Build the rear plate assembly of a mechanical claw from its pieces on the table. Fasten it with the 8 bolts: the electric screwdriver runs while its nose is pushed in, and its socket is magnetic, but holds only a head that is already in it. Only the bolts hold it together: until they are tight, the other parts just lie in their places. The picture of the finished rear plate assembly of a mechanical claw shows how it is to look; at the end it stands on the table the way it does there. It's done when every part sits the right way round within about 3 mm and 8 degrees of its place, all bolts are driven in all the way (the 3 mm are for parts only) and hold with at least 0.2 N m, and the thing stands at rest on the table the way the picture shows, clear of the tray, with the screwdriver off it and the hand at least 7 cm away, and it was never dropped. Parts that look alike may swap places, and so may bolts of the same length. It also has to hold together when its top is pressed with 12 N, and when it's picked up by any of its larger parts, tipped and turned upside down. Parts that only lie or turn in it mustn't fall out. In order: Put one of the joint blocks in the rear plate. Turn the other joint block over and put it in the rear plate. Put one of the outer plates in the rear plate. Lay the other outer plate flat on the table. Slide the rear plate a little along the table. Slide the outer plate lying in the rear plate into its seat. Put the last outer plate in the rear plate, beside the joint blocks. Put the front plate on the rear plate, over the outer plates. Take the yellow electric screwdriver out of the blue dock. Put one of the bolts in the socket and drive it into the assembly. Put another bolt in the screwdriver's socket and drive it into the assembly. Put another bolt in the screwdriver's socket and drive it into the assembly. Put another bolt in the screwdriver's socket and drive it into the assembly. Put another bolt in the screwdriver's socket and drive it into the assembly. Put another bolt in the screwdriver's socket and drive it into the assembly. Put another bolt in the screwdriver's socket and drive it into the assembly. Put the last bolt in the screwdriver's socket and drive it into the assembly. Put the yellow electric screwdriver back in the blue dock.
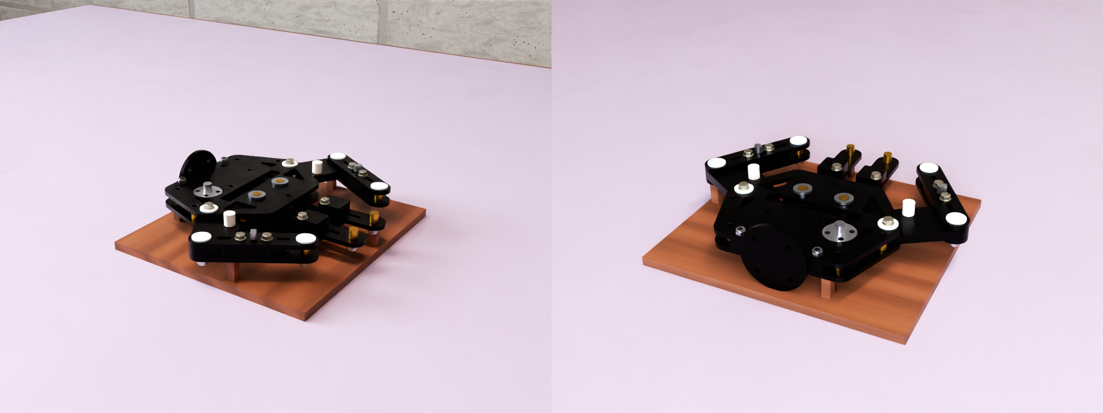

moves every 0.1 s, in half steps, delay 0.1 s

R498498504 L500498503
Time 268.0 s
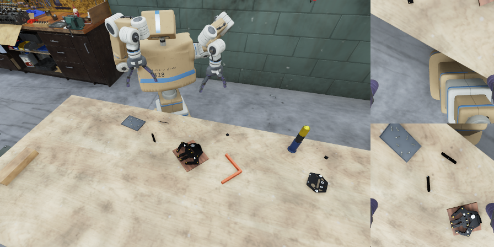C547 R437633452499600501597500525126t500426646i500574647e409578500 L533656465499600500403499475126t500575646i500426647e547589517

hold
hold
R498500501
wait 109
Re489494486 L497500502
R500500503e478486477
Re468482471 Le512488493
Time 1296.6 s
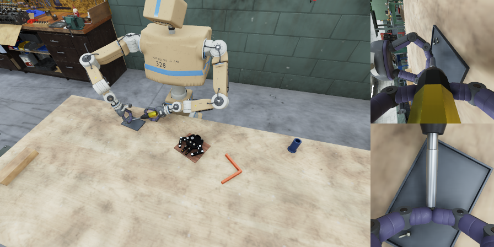C547 R396722466536593499496501400000t500492629i500506629e347633509 L424711465406534503534594499028t500524630i500479630e543673453

Ri500494497 L494498502
L493500500
L493500500
L491500502
hold
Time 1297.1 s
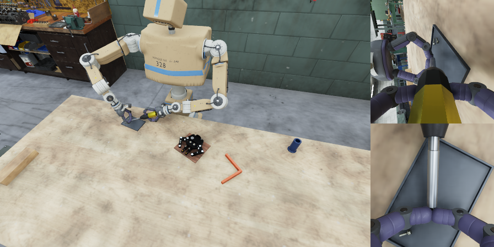C547 R396722466536593499496501400000t500492630i500505629e347633509 L423712465406535503535594499028t500524630i500479630e543673454

R508498501t500504497
hold
Rt500504498
L498494501
R501496502500500500500 L503496500500500500500
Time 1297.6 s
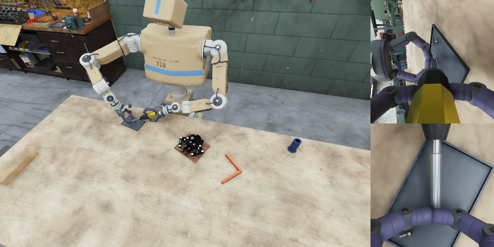C547 R396723466536593499496501400000t500494629i500505629e347633509 L422712465406535503535594499028t500524629i500479630e542673454

Ri500495498
L500496503
hold
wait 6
L504492499
L507490500500500503500
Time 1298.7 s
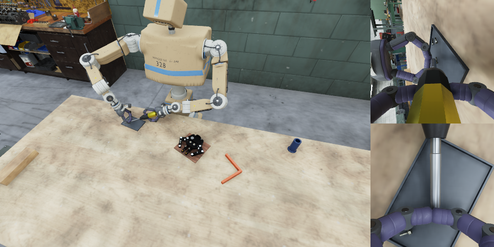C547 R395722466536593500496501400000t500494629i500505629e347633510 L423712465406535503535594499028t500524630i500479630e542673454

L507490500
R504498502
Rt500504498
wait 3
Ri500494497
hold
Ri500495497
Rt500503498i500496498
Rt500502499i500497499
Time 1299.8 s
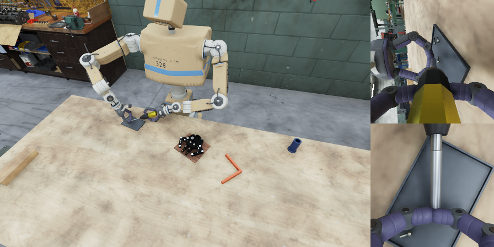C547 R396723467536593500496501400000t500494630i500505630e347633509 L423711465406534503534594499028t500524630i500479630e543673454

hold
Ri500498499
R501498502t500502499
R498498501
R494498502i500498499
R491500502
R488502501t500501499
R488504501
R487502502
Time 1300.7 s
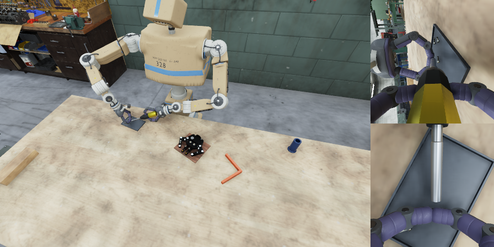C547 R393723467536593500496501400000t500494630i500505630e346633510 L423711465406534503534594499028t500524630i500479630e543673454

R487500502
Lt500483491
hold
hold
hold
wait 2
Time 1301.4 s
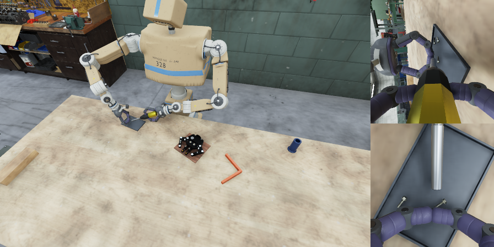C547 R391724467536593500496501400000t500493630i500505630e346633511 L423711465406534503534594499028t500524630i500479630e543673454

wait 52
Rt500501499i500499500 L514490502
Rt500498499i500503500 L530484500
Rt500495500i500506501 L550474500
Rt500501500i500501501 L567468500
R507486502496488505500t500502499i500497499 L574464499
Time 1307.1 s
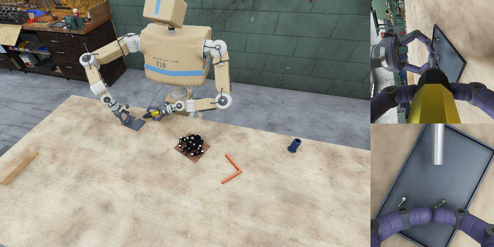C547 R391724467536593500496501400001t500490630i500509630e346633511 L433707465406534503534594499028t500524630i500479630e553671452

R511468502490472510500t500503499 L582460499
R518446504486454515500i500498499 L583460500e577462492
R524430505483436520500t500499500i500501500 L580462500
R528422504482426523500t500497501i500503501 L563468500
R531416504485420526500e530424450 L546476501
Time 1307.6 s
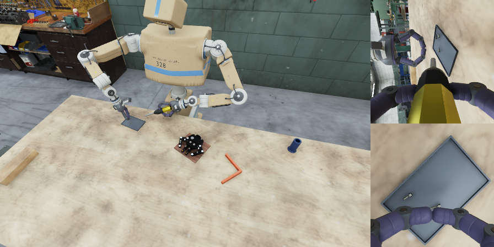C547 R395710467522598500542491410000t500491630i500508630e347624506 L452698464406534502534594499028t500524630i500479630e572662452

R529418506491424524500t500497500i500503500e544402445 L525486504e523484500
R526420508494424525500t500498500e553390450
R519432506497438520500i500502500e550408463 L503492500
R513452508501454514500
R508468504502472509500
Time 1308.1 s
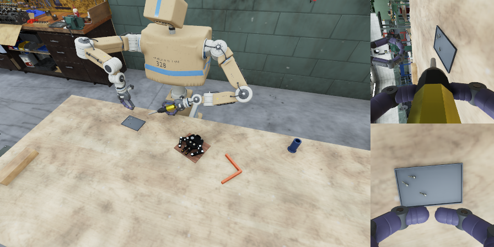C547 R400693469502600501586498449006t500488630i500511631e358602496 L456696464406534503534594499028t500524630i500479630e575660452

hold
hold
hold
R501498502
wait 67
R501498502500494500500
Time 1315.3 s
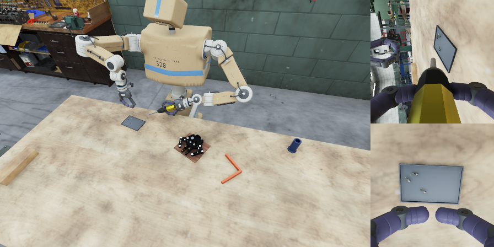C547 R401691469501600501589500454006t500488630i500511631e359600495 L455697464406534503534594499028t500524630i500479630e575660452

R498504501500478500500
R496510501500460500500
R496514501500438500500
R496518501500422500500e502506496
R496522501500414500500
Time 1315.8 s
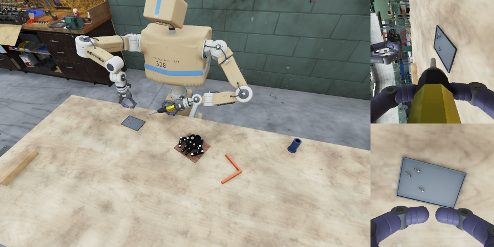C547 R400694469500600502599500488006t500488630i500511631e359602495 L455697464406534503534594499028t500524630i500479630e575660452

R494520499497414500500
R493520500499412498500
R493520500500412500500e504506495
R494522499498410501500
R496520498498412501500
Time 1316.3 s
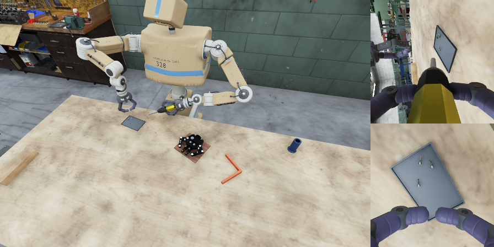C547 R398701468499600501578500563006t500488630i500511631e359604494 L455696464406534503534594499028t500524630i500479630e575660452

R496520501500412500500
R496520501500412500500e504504495
R493520500500412500500
R494518499499410498500
R496518501499410498500
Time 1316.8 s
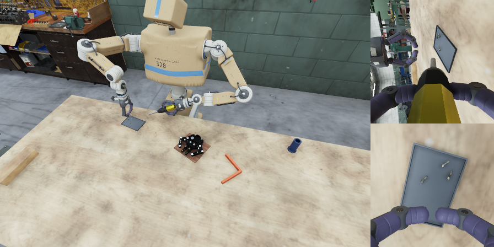C547 R396707468498600501509499600006t500488630i500511631e360606493 L455697464406534503534594499028t500524630i500479630e575661452

R494520499498412501500
R494520499498412501500e499520496
R494520499500412500500
R494520499500412500500e494528499
R496520498499410498500
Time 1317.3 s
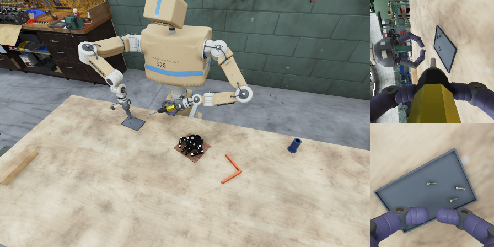C547 R394712467499600500440500580006t500488630i500511631e360609492 L455696464406534503534594499028t500524630i500479630e575660452

R495520496499412498500e497524500
R493520498498412501500
R494520499498412501500
R496520498500412500500e499524498
R494518499500416500500 Le498496501
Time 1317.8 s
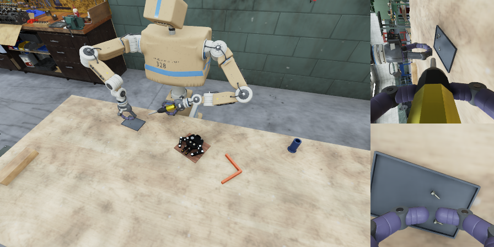C547 R392719465499600499400500504006t500488630i500511631e360616491 L455696464406534503534594499028t500524630i500479630e576661452

R494516499500424500500e498516501
R496510498497442500500 Le497488502
R498512504500462500500
R500500500500480500500
hold
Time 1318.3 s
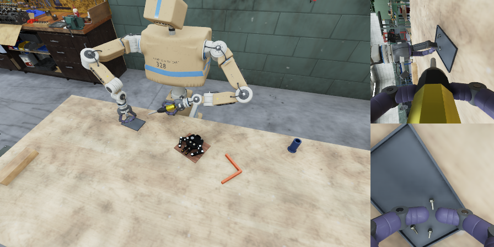C547 R392722464500600499411500454006t500488630i500511631e360617491 L455696464406534503534594499028t500524630i500479630e575660452

hold
R500496503
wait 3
Li500523488
hold
hold
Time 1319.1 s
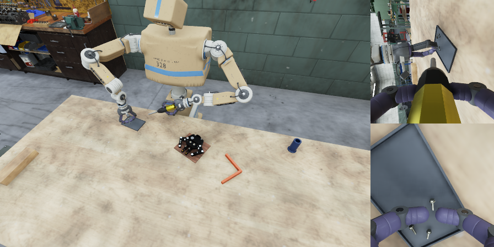C547 R392723464500600499413500451006t500488630i500511631e360617491 L455697464406534503534594499028t500524630i500479630e575661452

Li500523487
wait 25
R500506503
R497516502
R498520501
R498518501
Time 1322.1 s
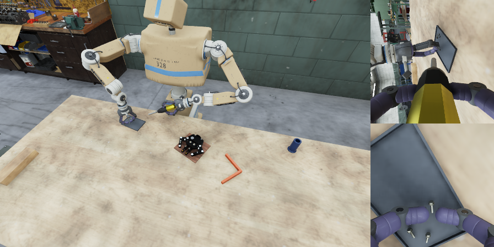C547 R391726464500600499413500452006t500488630i500511631e360619490 L455697464406534503534594499028t500524630i500480630e575661452

hold
R501502502
hold
hold
Rt500499501i500501501
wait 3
Ri500502501
Rt500498501
Rt500499501i500501501
Rt500502500i500497499
Rt500504498i500494497
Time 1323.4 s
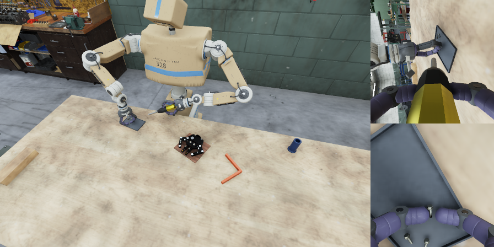C547 R391727464500600499413500452005t500489629i500511630e361620490 L455697464406534503534594499028t500524630i500480630e575661452

Ri500493497
Rt500503499
R502500503t500498502i500503502
Ri500502502
R500502503t500500501i500498500
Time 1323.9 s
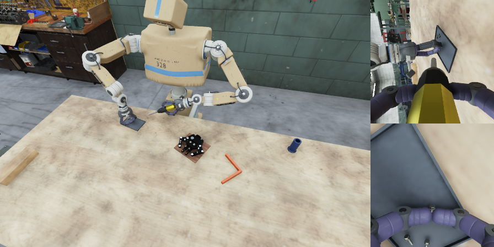C547 R391727464500600499413500452000t500492628i500507628e361621490 L455696464406534503534594499028t500524630i500480630e575661452

R500502503t500501500
Ri500497499
hold
hold
Ri500497499
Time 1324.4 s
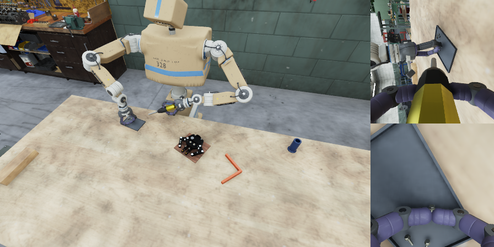C547 R391727464500600499413500451000t500492628i500506629e361621490 L456696464406534503534594499028t500524630i500480630e575661452

Rt500502500i500496499
hold
hold
Ri500495498
Re488534514
hold
Rt500503499
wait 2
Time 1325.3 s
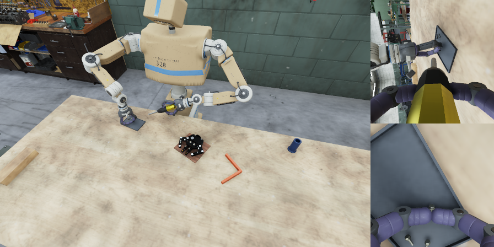C547 R391727464501600499413500452000t500492628i500506629e359624492 L455697464406534503534594499028t500524630i500480630e575660452

hold
hold
Li500523486
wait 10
R500500503
R500498503
R500494503
R500488503
R500484503500508500500
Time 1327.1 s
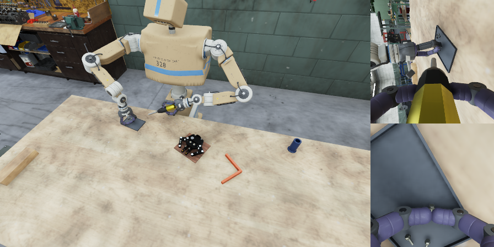C547 R391727464500600499413500452000t500492629i500506629e359624492 L455697464406534503534594499028t500524630i500480630e575660452

R501484502500524500500t500503499i500494497
R502486503500546500500
R502490503500572500500
R504492502498590501500
R504494502498596501500
